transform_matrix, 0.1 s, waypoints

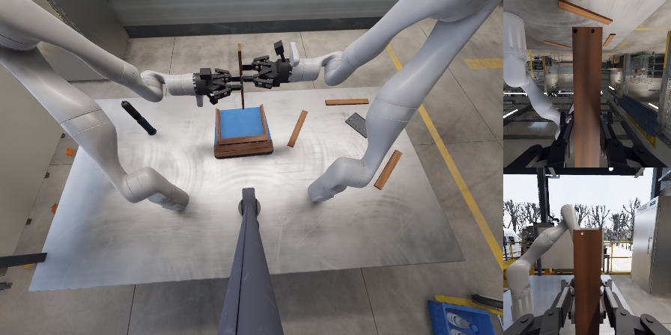R 420 -22 372, 1 100 0, 100 -1 0, 47. L 421 25 330, 0 -100 0, 100 0 0, 34. Camera -104 -3 800, 36 -2 -93, -6 -100 0
right matrix: 0.000 1.000 0.014 0.420 0.005 -0.014 1.000 -0.022 1.000 0.000 -0.005 0.372; gripper: 0.047
left matrix: -0.002 1.000 0.001 0.421 -0.001 0.001 -1.000 0.025 -1.000 -0.002 0.001 0.330; gripper: 0.034

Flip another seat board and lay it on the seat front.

right matrix: -0.001 1.000 0.001 0.421 -0.003 -0.001 1.000 -0.022 1.000 0.001 0.003 0.372; gripper: 0.024
left matrix: 0.001 1.000 -0.001 0.421 0.000 -0.001 -1.000 0.025 -1.000 0.001 0.000 0.331; gripper: 0.023
